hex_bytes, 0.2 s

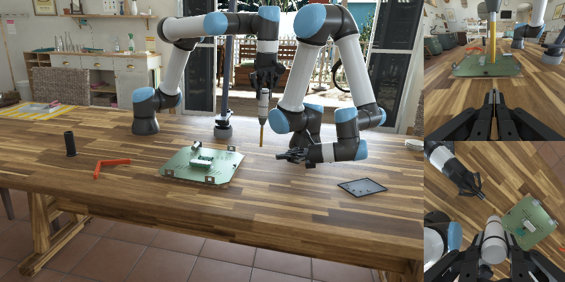R 197 257 1145, 0 100 -1, -89 0 -45, 35. L 280 498 1115, -92 24 32, 33 1 94, 2. Camera 1338, 0 37 93, 100 -1 0

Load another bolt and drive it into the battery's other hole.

8067F9818800800801BB58797FB99C86292F7EDFFF
